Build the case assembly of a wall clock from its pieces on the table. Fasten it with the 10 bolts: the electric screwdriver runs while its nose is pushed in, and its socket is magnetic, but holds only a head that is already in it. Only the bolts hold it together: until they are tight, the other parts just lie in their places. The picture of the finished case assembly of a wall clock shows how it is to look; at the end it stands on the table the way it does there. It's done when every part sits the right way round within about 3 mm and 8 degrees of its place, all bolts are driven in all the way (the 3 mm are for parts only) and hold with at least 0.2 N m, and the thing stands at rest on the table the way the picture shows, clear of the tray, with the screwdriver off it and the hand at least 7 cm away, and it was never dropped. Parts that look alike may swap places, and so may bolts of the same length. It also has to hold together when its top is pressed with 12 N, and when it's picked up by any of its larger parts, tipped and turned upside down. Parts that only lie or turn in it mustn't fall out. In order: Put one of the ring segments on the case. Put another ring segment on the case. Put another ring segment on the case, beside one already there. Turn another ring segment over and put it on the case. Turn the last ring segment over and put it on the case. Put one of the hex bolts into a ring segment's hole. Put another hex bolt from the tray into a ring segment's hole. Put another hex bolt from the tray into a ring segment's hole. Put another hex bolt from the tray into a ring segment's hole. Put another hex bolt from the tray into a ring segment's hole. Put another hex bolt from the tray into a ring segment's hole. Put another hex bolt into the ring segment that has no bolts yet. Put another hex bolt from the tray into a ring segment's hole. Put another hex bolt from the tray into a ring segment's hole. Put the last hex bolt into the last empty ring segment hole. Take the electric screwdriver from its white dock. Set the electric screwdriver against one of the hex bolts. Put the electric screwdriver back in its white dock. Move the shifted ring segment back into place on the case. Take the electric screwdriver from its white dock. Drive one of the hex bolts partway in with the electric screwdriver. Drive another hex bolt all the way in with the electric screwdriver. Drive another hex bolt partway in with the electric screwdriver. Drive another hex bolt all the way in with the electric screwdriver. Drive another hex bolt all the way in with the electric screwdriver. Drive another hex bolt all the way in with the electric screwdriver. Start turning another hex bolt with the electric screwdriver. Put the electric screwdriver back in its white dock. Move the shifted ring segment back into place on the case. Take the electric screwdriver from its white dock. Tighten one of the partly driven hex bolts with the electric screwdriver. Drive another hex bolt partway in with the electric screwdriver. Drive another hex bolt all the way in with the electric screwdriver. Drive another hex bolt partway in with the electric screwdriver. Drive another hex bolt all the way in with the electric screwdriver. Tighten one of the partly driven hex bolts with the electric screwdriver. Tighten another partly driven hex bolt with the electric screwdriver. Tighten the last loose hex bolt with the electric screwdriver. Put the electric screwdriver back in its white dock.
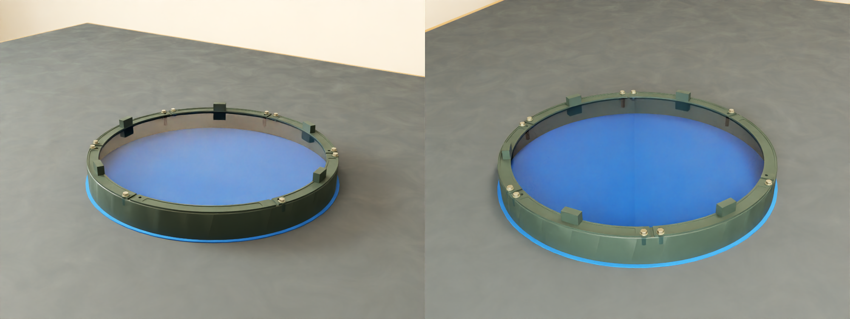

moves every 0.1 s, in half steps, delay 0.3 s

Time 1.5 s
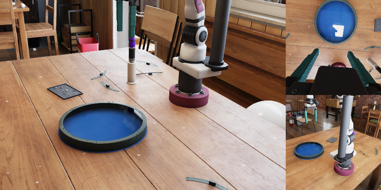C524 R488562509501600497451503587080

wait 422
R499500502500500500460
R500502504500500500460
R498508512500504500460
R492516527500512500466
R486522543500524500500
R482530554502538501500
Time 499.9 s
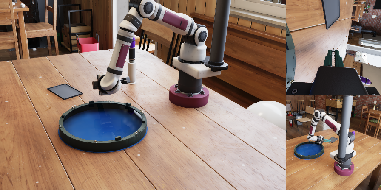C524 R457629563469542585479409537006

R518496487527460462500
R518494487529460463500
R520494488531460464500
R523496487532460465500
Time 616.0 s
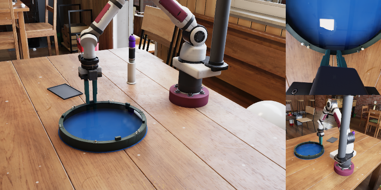C524 R452638536503600502411504456017

hold
hold
hold
hold
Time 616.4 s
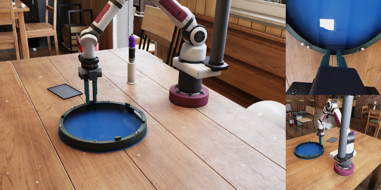C524 R452638536503600502411504456017

hold
hold
hold
hold
hold
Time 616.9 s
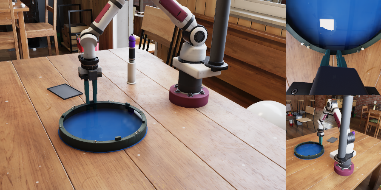C524 R452638536503600502411504456017

hold
hold
R500502500500500500514
R500502500500500500508
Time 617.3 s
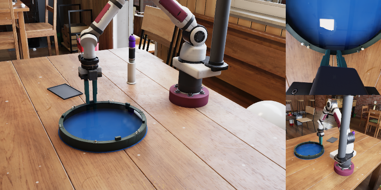C524 R452638536503600502411504456017

hold
hold
hold
R500496500
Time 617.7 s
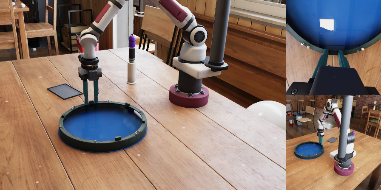C524 R452638536503600502411504456031

R500492500
R504480502498502499500
R512464504498506499500
R530454512497508496500
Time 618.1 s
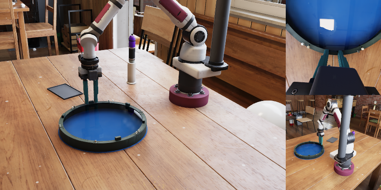C524 R452637536503600502411504456025

R555454521496506495500
R574460531494504494500
R585464537495502493500
R588466543493504492500
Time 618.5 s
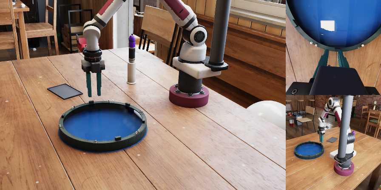C524 R457630538504600500409504459025

R590468548491510491527
R587470554491516491500
R584474559490520493500
R577476564490526493500
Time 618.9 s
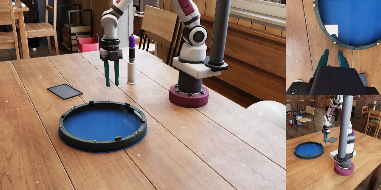C524 R475622546507600494408505462025

R570478568490532493500
R562482570491538495500
R554484572491544495500
R547484573493546496500
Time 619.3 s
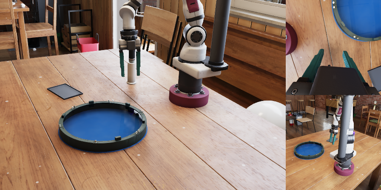C524 R492616559509598484403505478052

R538488573492548498500
R531492573493552501500
R525492575493552501500
R519492578495552502500
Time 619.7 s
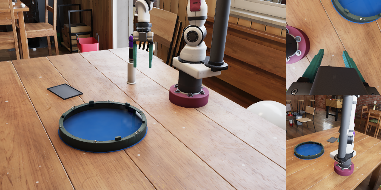C524 R504612574503596474401506510052

R512496584496552503500
R507498588496550503500
R503498590496546503500
R501502596497540505500
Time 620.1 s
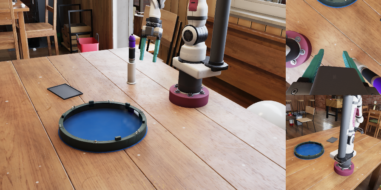C524 R509611592487594468414505551052

R495504602499534506500
R488504594499526506500
R479504573502516505500
R477504542503510504500
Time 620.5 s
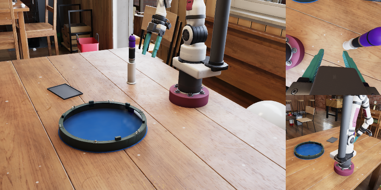C524 R509610609475592469431505572052

R476502514
R482502499
R488502498
hold
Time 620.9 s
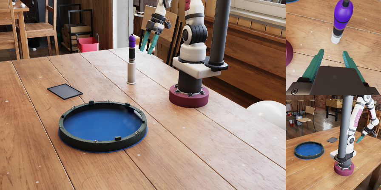C524 R505611621469591472439503579052

hold
hold
hold
hold
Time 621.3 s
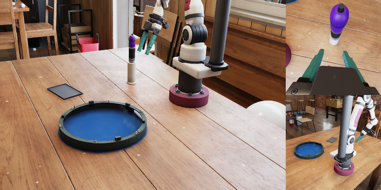C524 R503611621468591473439503579052

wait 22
R496500498
R489498494
R475498484
R459498475
R449496468
R447496464499500502500
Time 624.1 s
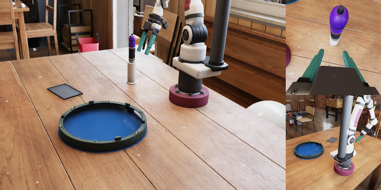C524 R502611620468591473439502579052

R457498470
R473500479
R486500488
R494498494
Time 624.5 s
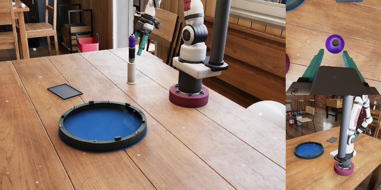C524 R492611614469591473439503579052

hold
hold
R500500500500502500460
R500500500500502500460
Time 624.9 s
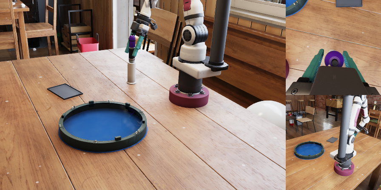C524 R488611611468591473439502579052

R500500500500500500460
R500500500500498500460
R500500500500500500469
hold
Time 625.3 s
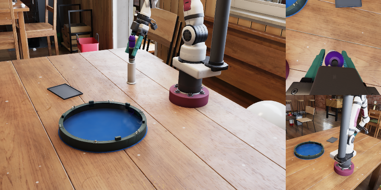C524 R488611611468591473440502580038

hold
hold
hold
hold
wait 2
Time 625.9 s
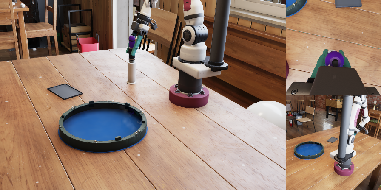C524 R488611611468591473440502580030

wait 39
R500496500
R500486500
R500464500
R499438502
R499416502
R497402501499498502500
R495398497499494502500
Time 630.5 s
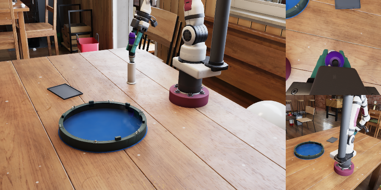C524 R488605611468591473440502580030

R489408492497492501500
R477438479497488501500
R465468463499482502500
R450494446499474502500
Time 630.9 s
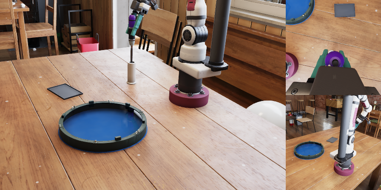C524 R487585611468591473438502578030

R441510432499466502500
R438516426498462504500
R440518422498462504500
R443516419496464503500
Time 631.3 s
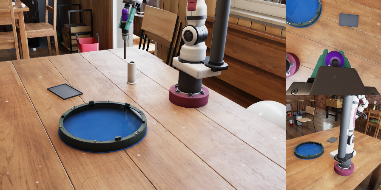C524 R479580602473591468426503568030

R447514417496464503500
R449514413498464504500
R448514411498466504500
R451512410499468502500
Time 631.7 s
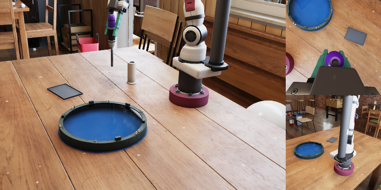C524 R466584585483590461411503545030

R455514407499468502500
R458516405499468502500
R464516403497470501500
R465516404499472502500
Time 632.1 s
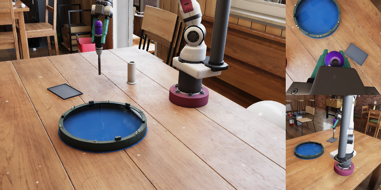C524 R455587567493591458402502521030

R465516404499474502500
R466514402499476502500
R470514404499478502500
R472516410499480502500
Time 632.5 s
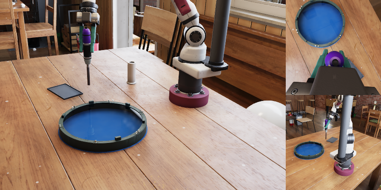C524 R447591546503591458400503498030

R477520421499484502500
R486522447499490502500
R494518474
R497512489497498501500
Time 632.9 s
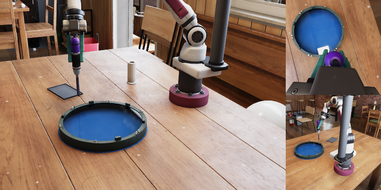C524 R441595527510591460402503482030

R497508496
hold
hold
hold
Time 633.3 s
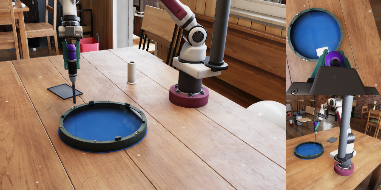C524 R439599521511591459402502479030

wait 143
R497498501501500498500
R492500502501500494500
R485502506503500490500
R480506507502500488500
R478508506500500487500
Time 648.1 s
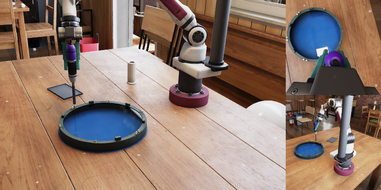C524 R439599521512591460402503479030

R480508503501500489500
R486506501502502492500
R493506501
R497506501499500497500
